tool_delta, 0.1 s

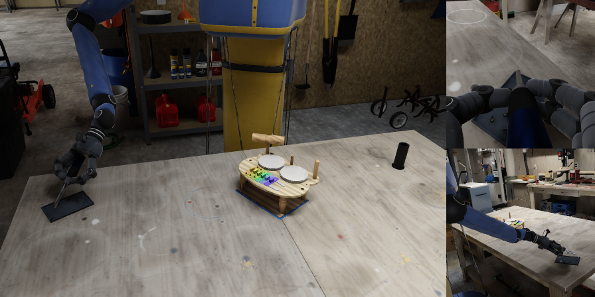R -526 710 1010, -33 51 -79, -93 -4 37, 13, tips 0 -20 157, 15 16 159, -15 15 159. Base. Camera 793, 0 50 87, 100 0 0

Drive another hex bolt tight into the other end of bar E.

R516512502514482489488t500516491i500484492m500488494 B500500500
